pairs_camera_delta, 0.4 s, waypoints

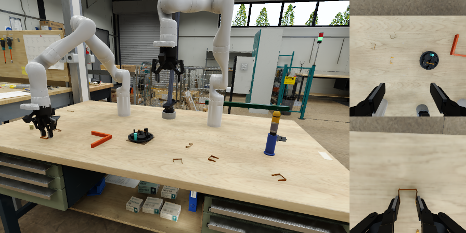R -647 83 959, -3 96 29, -97 -9 21, 34. L -32 -164 861, -3 96 29, -96 -10 24, 85. Camera 410, 3 -96 -29

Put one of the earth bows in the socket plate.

R: position x=+25 y=-56 z=-21 rotation rx=-2.7 ry=-5.0 rz=-0.7 grip=-9 | L: position x=-3 y=+2 z=-1 rotation rx=+1.2 ry=-2.2 rz=-0.9 grip=-33
